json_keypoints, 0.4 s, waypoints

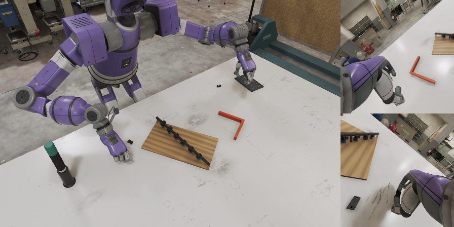R 419 -264 777, 0 0 -100, 100 7 0, 9, tips 17 30 106, 18 64 108, 7 45 63, -10 43 55. L 481 370 932, 0 0 -100, -99 17 0, 20, tips 16 -23 106, 17 -71 107, 6 -44 74, -10 -41 66. Base. Camera 1003 -459 1596, -57 44 -69, 61 80 1
{"right": {"points": [419.6, -263.4, 897.4, 404.4, -264.9, 777.5, 433.6, -262.8, 777.4], "thumb": [17.2, 30.1, 106.2], "index": [18.3, 63.9, 107.6], "middle": [6.5, 44.7, 62.8], "ring": [-10.4, 43.1, 55.4]}, "left": {"points": [480.7, 370.2, 1052.1, 460.9, 373.8, 932.2, 500.1, 366.9, 932.1], "thumb": [16.4, -22.6, 105.9], "index": [16.7, -71.4, 107.4], "middle": [6.2, -43.6, 74.4], "ring": [-9.8, -40.6, 65.5]}, "base": [0.0, 0.0, 0.000]}

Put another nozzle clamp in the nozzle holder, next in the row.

{"right": {"points": [436.1, -181.1, 907.4, 427.6, -187.0, 787.4, 444.5, -176.2, 787.4], "thumb": [17.6, 36.0, 103.9], "index": [19.0, 58.2, 105.5], "middle": [6.5, 44.5, 62.9], "ring": [-10.3, 42.2, 56.0]}, "left": {"points": [480.7, 370.3, 1052.1, 460.9, 373.8, 932.1, 500.2, 367.0, 932.1], "index": [16.6, -70.7, 107.3], "middle": [6.2, -43.6, 74.5], "ring": [-9.8, -40.6, 65.6]}}
